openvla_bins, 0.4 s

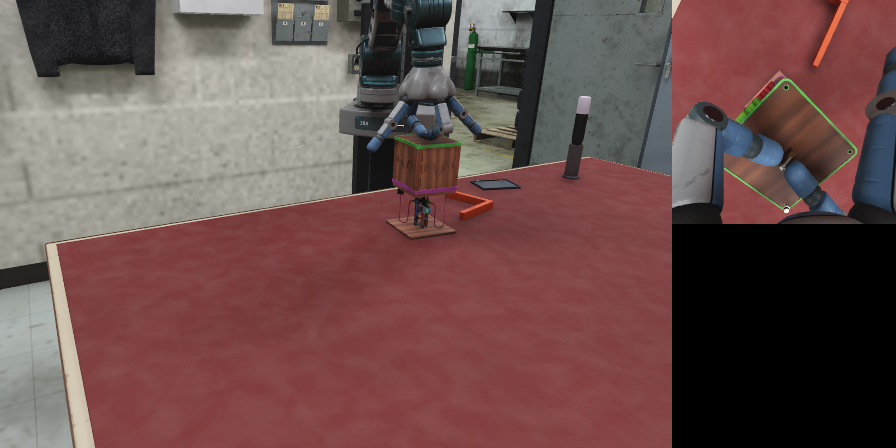R 188 -164 1071, 6 92 39, 38 34 -86, 10, tips 0 -15 128, 124 0 138, 0 14 127, -124 0 138. Base. Camera 1169, 2 -93 -36

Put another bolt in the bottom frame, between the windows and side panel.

127 128 127 125 128 128 16 128 128 128 128 128 128 128 128 128 128 128 128 128 128 128
